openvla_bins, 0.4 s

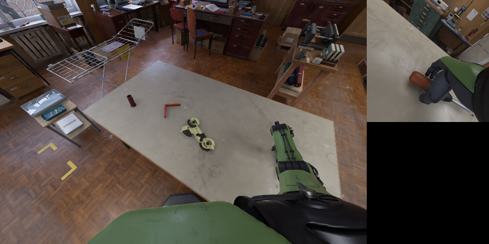R 602 187 764, 2 60 80, 89 35 -28, 54, tips 15 12 124, 24 81 125, 6 81 125, -10 41 66. Base. Head -5 54. Camera 1510, 0 -59 -81

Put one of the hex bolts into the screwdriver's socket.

128 128 128 128 128 128 104 128 134 129 128 121 128 128 121 128 128 128 128 128 128 128 128 128
